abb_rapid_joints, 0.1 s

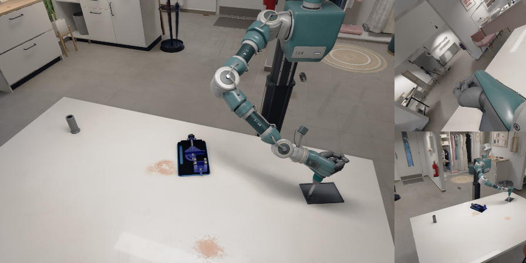R joints 65 37 -102 82 23 26 128, 538 70 196, -33 92 -19, 94 33 -3, 0, tips 35 65 101, 21 42 64, 5 37 68, -9 30 68, -21 28 67. Torso joints 764. Base. Camera 1165 -444 886, -75 -1 -66, -2 100 0
MoveAbsJ [65.3,36.9,-102.0,82.0,22.7,26.4,127.6], vmax, fine, tool0;
g_MoveTo 0.0;
Set_thumb [34.6,65.4,101.5];
Set_index [20.6,42.1,63.7];
Set_middle [5.4,36.9,68.0];
Set_ring [-8.7,29.6,67.5];
Set_little [-21.1,27.8,67.2];
Set_torso [764.3];
Set_base [0.0,0.0,0.0];

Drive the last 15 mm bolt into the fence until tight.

MoveAbsJ [65.4,36.9,-102.2,82.0,22.6,26.2,127.5], vmax, fine, tool0;
Set_thumb [34.5,66.4,101.4];
Set_index [17.5,43.0,61.7];
Set_middle [4.6,42.0,54.0];
Set_ring [-9.6,42.6,49.5];
Set_little [-22.1,38.9,46.4];
